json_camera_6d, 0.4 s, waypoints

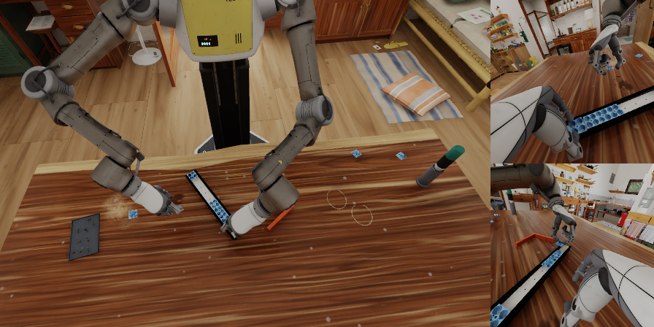R -239 133 873, 33 26 91, 69 59 -42, 24, tips 15 22 122, 17 78 124, 7 47 80, -11 43 71. L -35 192 842, -19 32 93, 78 -53 34, 11, tips 17 -31 122, 18 -69 124, 7 -48 72, -11 -45 64. Base. Camera 869, -2 -56 -83
{"right": {"position": [-0.239, 0.133, 0.873], "rotation": [0.646, -0.763, -0.021, 0.688, 0.593, -0.418], "gripper": 0.024, "thumb": [0.015, 0.022, 0.122], "index": [0.017, 0.078, 0.124], "middle": [0.007, 0.047, 0.080], "ring": [-0.011, 0.043, 0.071]}, "left": {"position": [-0.035, 0.192, 0.842], "rotation": [-0.599, -0.788, 0.144, 0.777, -0.528, 0.342], "gripper": 0.011, "thumb": [0.017, -0.031, 0.122], "index": [0.018, -0.069, 0.124], "middle": [0.007, -0.048, 0.072], "ring": [-0.011, -0.045, 0.064]}, "base": [0.000, 0.000, 0.000]}

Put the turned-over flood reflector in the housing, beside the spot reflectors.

{"right": {"position": [-0.264, 0.132, 0.874], "rotation": [0.794, -0.582, -0.174, 0.432, 0.742, -0.512], "gripper": 0.024, "thumb": [0.016, 0.022, 0.122], "index": [0.017, 0.078, 0.124], "middle": [0.007, 0.047, 0.079], "ring": [-0.011, 0.043, 0.071]}, "left": {"position": [-0.050, 0.200, 0.843], "rotation": [-0.581, -0.799, 0.156, 0.792, -0.510, 0.335], "gripper": 0.000, "thumb": [0.017, -0.035, 0.121], "index": [0.019, -0.066, 0.123], "middle": [0.007, -0.048, 0.072], "ring": [-0.011, -0.044, 0.064]}, "base": [0.000, 0.000, 0.000]}
